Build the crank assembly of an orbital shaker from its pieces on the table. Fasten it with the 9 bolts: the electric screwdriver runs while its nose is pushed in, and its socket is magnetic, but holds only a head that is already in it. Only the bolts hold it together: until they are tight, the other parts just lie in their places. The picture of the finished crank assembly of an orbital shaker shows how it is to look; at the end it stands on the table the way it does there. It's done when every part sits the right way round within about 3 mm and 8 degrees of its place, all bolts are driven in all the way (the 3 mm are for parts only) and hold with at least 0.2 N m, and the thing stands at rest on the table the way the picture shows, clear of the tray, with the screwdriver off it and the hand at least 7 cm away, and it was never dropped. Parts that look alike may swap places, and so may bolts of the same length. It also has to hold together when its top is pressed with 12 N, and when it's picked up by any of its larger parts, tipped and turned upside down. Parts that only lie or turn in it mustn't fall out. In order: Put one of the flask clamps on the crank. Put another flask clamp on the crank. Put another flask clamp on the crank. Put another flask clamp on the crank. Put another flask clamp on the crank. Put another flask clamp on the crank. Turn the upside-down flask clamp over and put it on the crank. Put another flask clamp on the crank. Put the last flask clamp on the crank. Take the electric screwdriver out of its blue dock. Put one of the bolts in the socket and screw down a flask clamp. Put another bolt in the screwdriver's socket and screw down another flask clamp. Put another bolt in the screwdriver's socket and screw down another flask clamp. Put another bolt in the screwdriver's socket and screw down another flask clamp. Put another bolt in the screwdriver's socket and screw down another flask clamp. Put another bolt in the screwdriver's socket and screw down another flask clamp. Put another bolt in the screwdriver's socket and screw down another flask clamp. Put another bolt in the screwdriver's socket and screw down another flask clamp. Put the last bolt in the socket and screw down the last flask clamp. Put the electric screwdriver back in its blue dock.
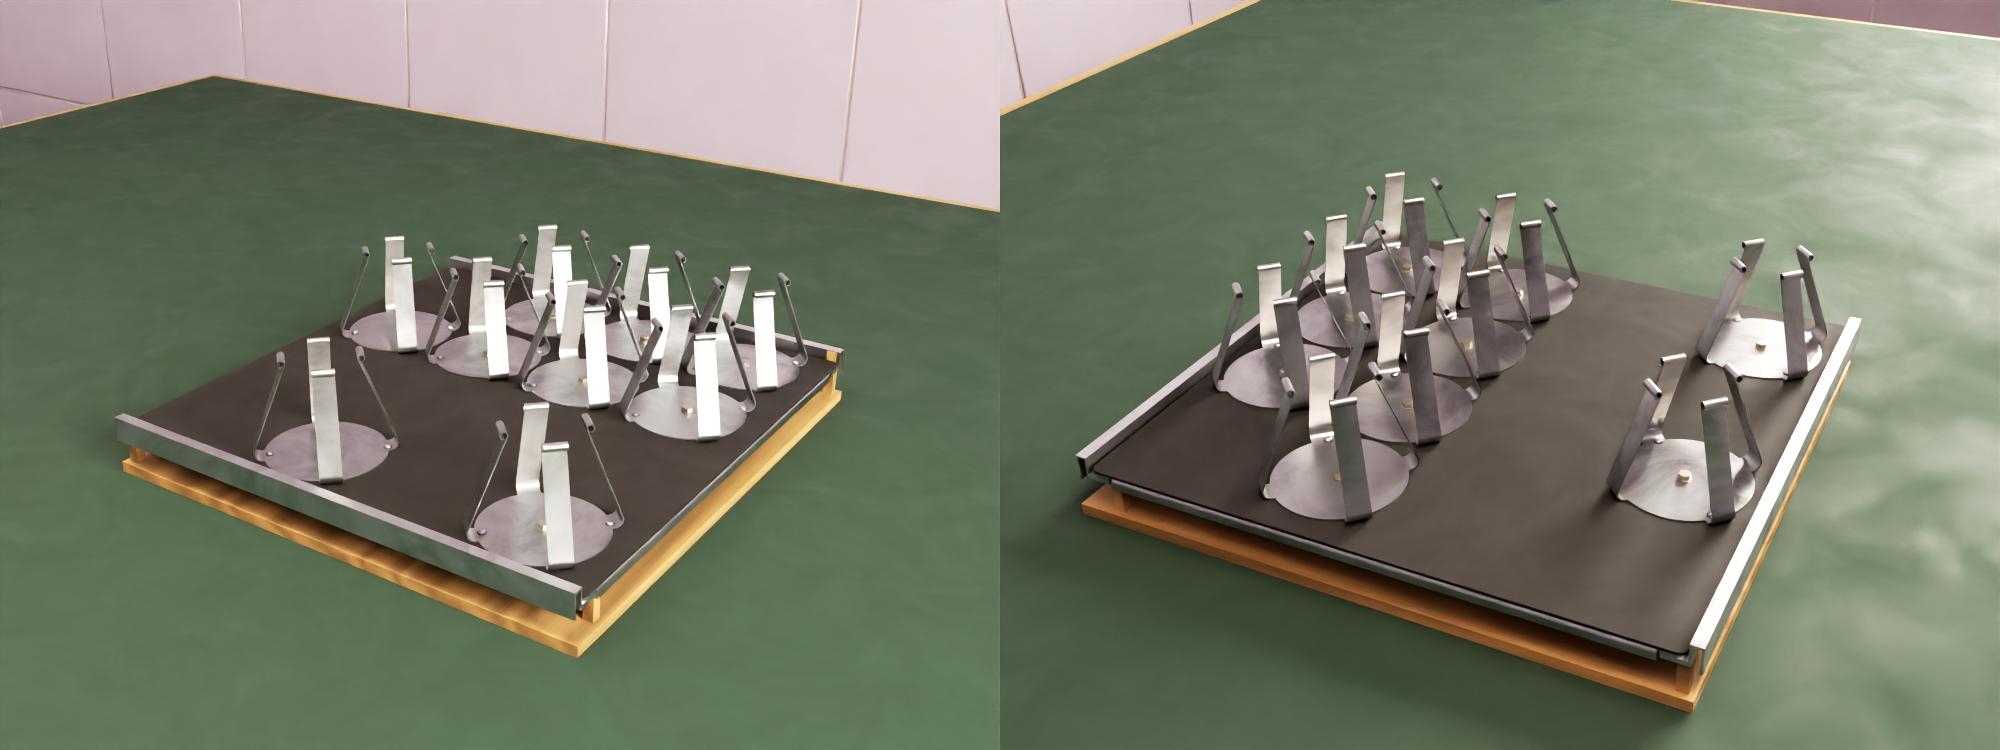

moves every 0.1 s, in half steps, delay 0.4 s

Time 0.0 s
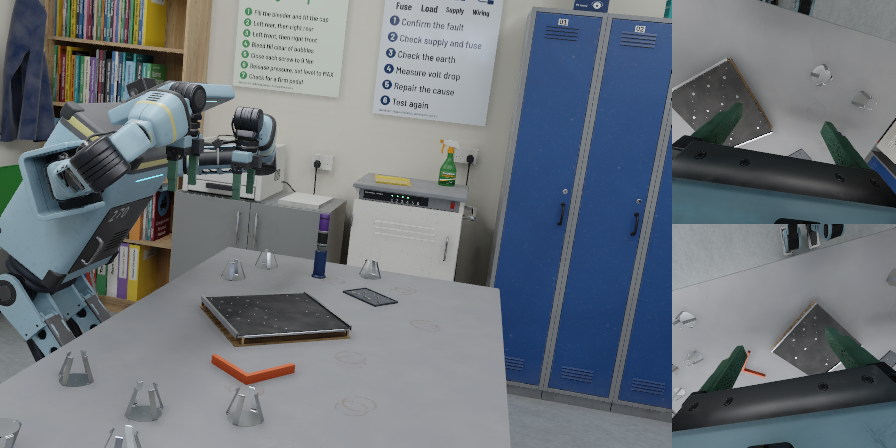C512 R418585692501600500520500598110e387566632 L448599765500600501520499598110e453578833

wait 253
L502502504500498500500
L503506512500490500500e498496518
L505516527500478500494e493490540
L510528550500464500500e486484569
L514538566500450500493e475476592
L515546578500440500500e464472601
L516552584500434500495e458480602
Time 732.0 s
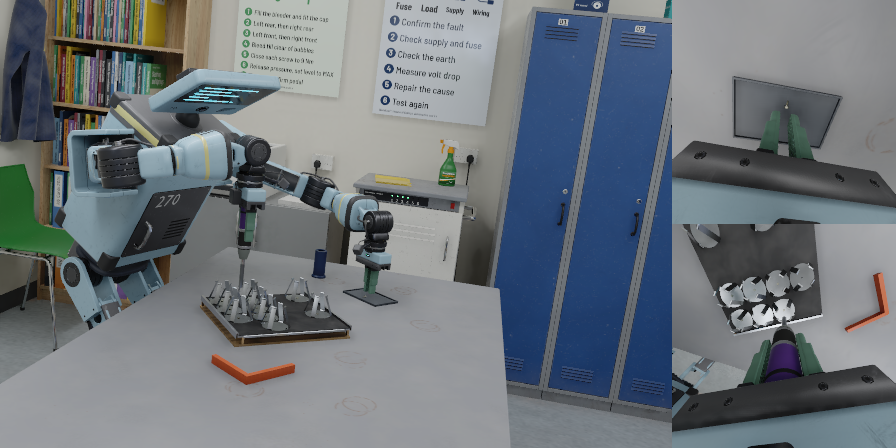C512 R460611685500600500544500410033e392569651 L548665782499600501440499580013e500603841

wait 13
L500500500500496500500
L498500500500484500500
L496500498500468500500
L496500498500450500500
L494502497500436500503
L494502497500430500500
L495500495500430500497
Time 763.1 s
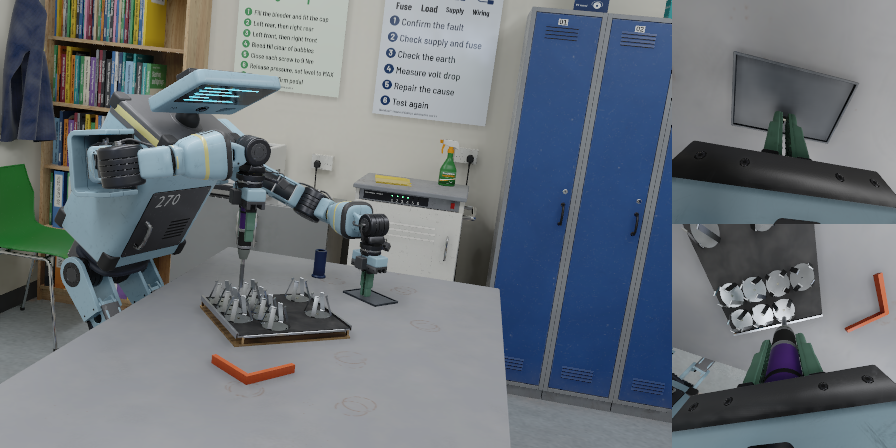C512 R460611685501600500544500410033e392569651 L545668781500600500564501423006e496613840

hold
hold
hold
hold
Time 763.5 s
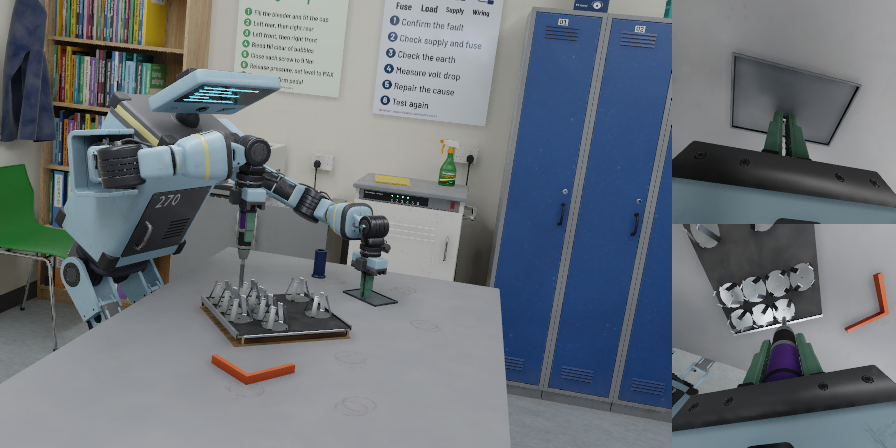C512 R460611685501600500544500410033e392569651 L545669781500600500564501423006e496613840

hold
L500500500500500500514
L500500500500500500507
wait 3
L500496500
L498492500
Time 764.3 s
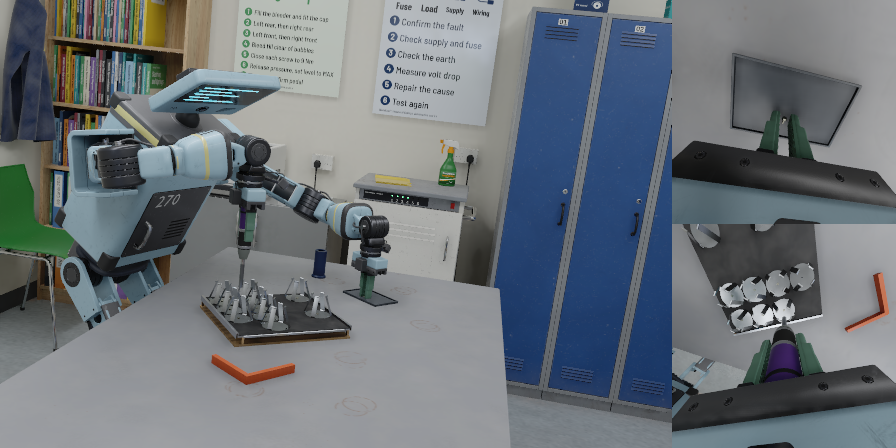C512 R460611685501600500544500410033e392569651 L545669781500600500564501423013e496613840

L498486500
L496482498500500500497
L489484491500502500506
L480490482
L478496481
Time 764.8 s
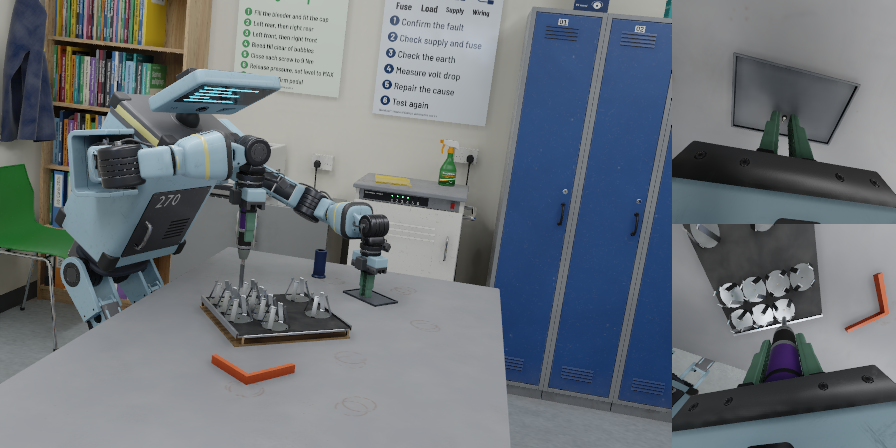C512 R460611685500600500544500410033e392569651 L545668781500600501564501423013e496613840

L484498486
L493500493
hold
hold
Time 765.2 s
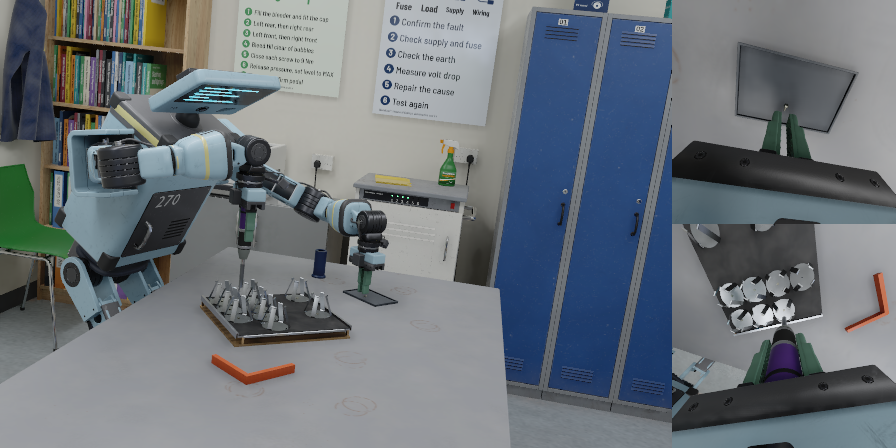C512 R460611685500600500544500410033e392569651 L542665778500600500563501423009e497613840

hold
hold
hold
hold
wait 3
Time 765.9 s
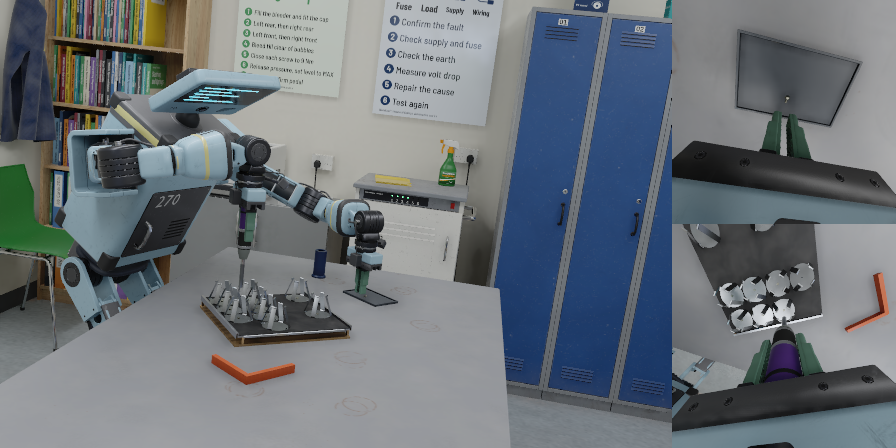C512 R460611685500600500544500410033e392569651 L541665777500600501563501422009e496613839

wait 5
L500502502
L502506504500502500500
L505510507500506500500
L509512507500508500500
L509512507500506500500
L505510505500504500500
L504510502
L502510502
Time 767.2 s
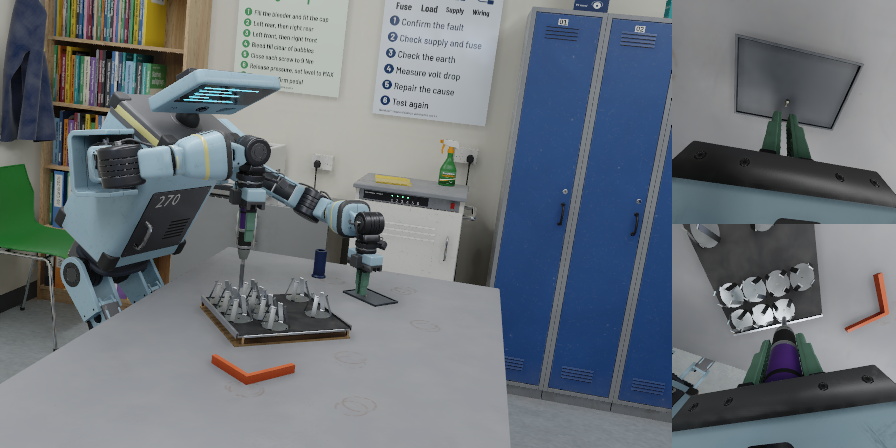C512 R460611685501600500544500410033e392569651 L541666778500600501561501421009e496613840

hold
L500504500
hold
hold
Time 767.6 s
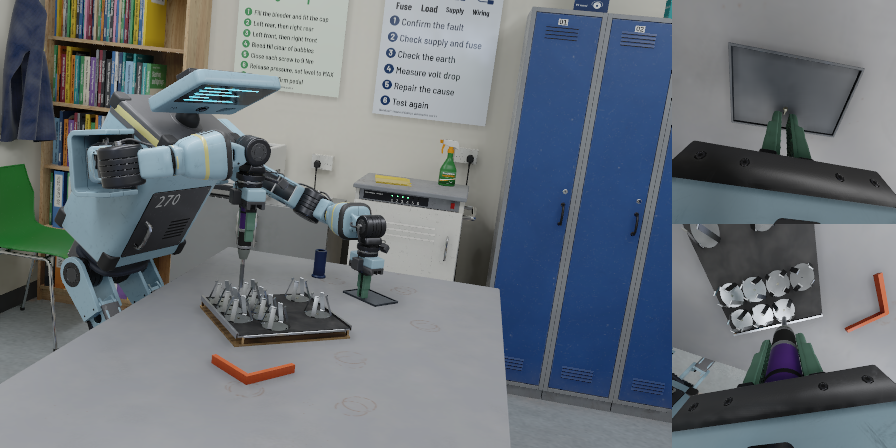C512 R460611685501600500544500410033e392569651 L543668779499600501559501419009e496614839

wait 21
L500504500500500500491
hold
hold
hold
L500502502
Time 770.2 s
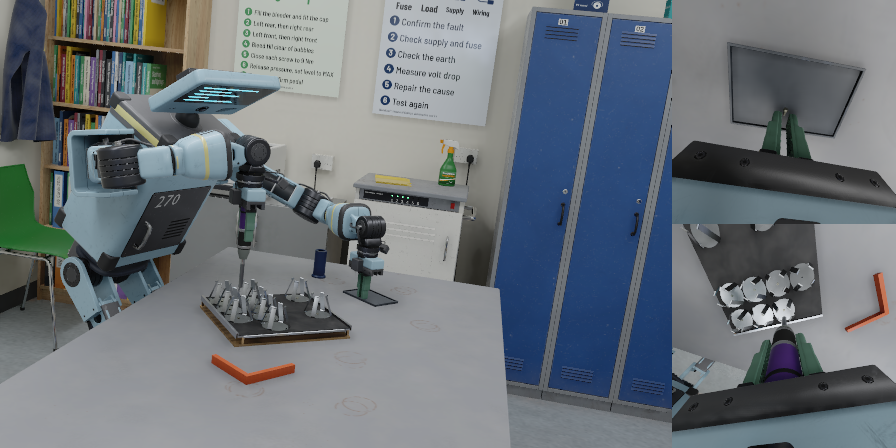C512 R460611685501600500544500410033e392569651 L543669779500600501559501419009e496614840

L500498500
L498488502
L496476502
L488468503
L468464500
R500498502 L447466502
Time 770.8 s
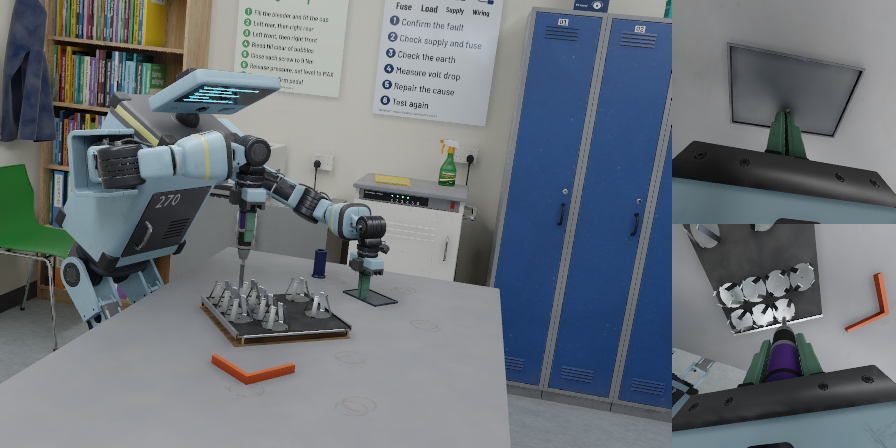C512 R460611685500600500544500410033e392569651 L543669779500600501559501419002e496614840

R499496506500502500500 L425470503
R502494520500504500500 L409474504
R504490539500510500500 L401476503
R505488559500514500500 L399476502e497496530
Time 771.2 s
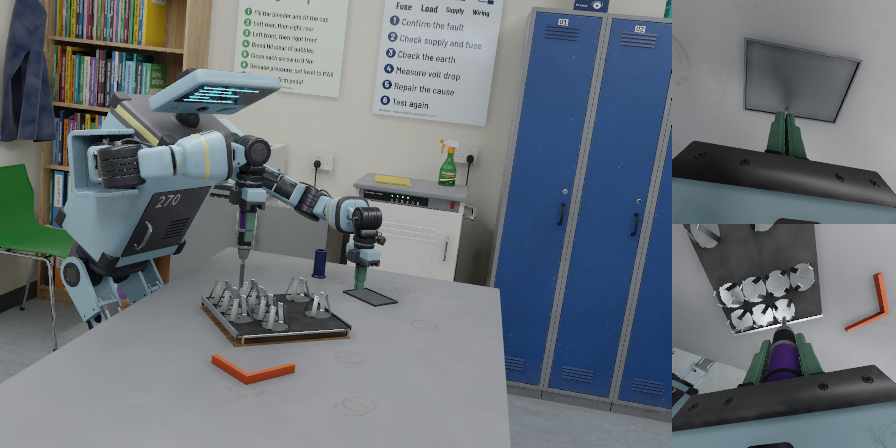C512 R460611685500600500544500410033e392569651 L538662779500600500559500419002e497612842

R509486580500518500500 L397478502e507476529
R509484592500522500500 L397478502e508476521
R507482597500524500500 L397478502e507478513
R509482600500524498500 L397476504e505480507
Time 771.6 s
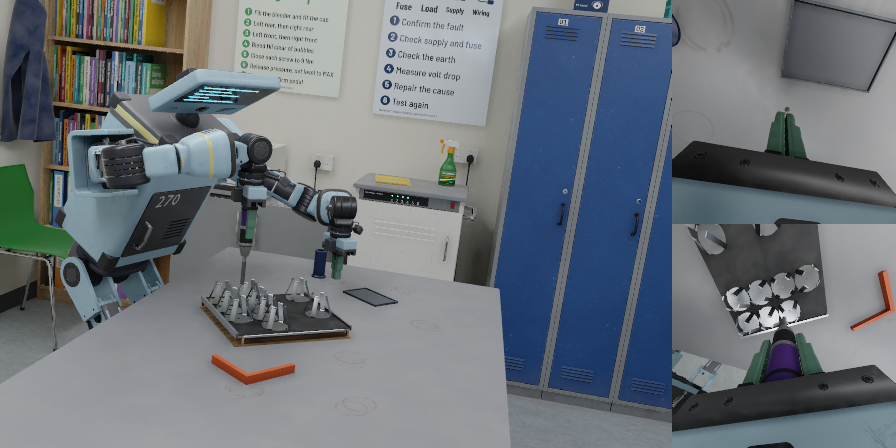C512 R461610691500600500539500408033e395568652 L518656780501600500559500419002e495615851

R511484600500524500500 L399476506500502502500e510474501
R513488600500524500500 L405480507498504502500
R513488598500524500500 L419486505494510503500e502494500
R511484598500524500500 L437490501487520505500
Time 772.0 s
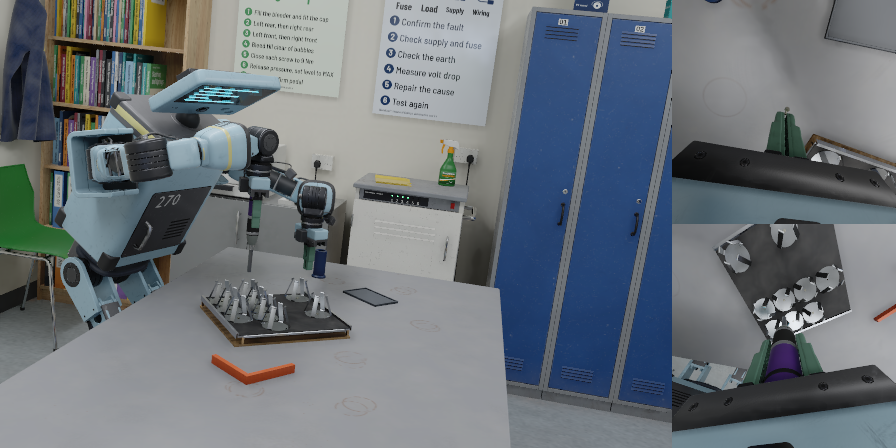C512 R463607709501600500526500403033e405565658 L499652780501600501559500419002e496610855

R509482598500524500500 L462494496479534504500
R509480598502524498500e544470570 L479498493472544501500
R511480598502524498500 L491498493466548500500
R509484592500522500500 L497496492464550496500e474508565
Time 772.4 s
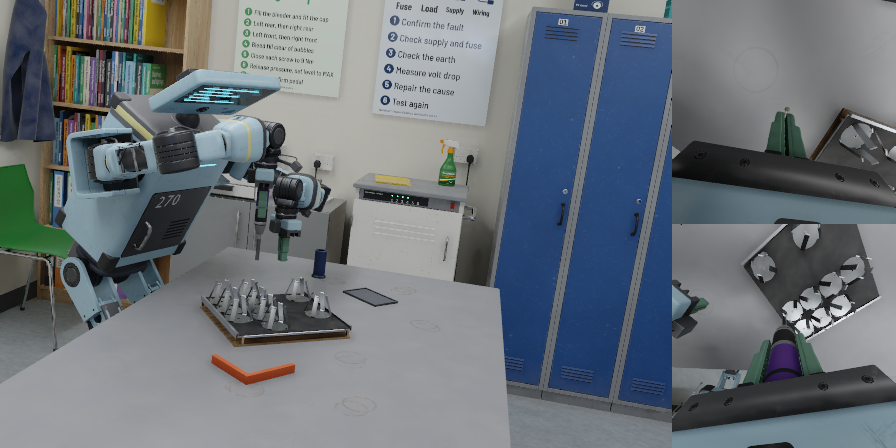C512 R465604733501600500506500400033e418560670 L478647782500600497554498416002e497607856

R511488580500520500500 L499498492463552492500
R511490564500516500500 L499498492461552489500
R509490543500512500500 L499494490461550487500
R505492527 L499494490462546483500
